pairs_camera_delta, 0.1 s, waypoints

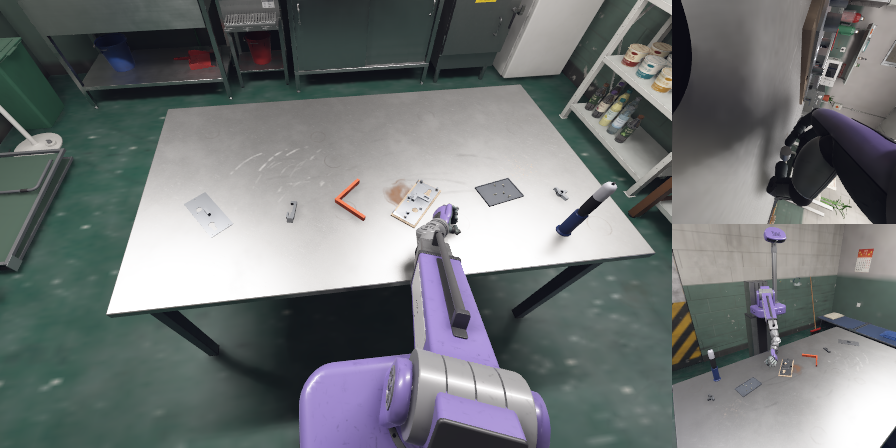R 415 -5 1090, 85 17 49, -16 -81 56, 10, tips 17 27 104, 18 68 106, 6 36 86, -9 31 78, -18 32 70. Base. Head -6 55. Camera 894, 0 -57 -82

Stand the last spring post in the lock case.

position x=+0 y=+0 z=+0 rotation rx=-0.1 ry=+0.6 rz=+0.2 grip=-6 thumb thumb_x=+0 thumb_y=+4 thumb_z=+0 index index_x=+0 index_y=-4 index_z=-1 middle middle_x=+0 middle_y=+0 middle_z=+0 ring ring_x=+0 ring_y=+0 ring_z=-1 little little_x=+0 little_y=+0 little_z=+1 | base forward=+0 left=+0 turn_left=+0.0 | head pan=+0.3 tilt=+0.0
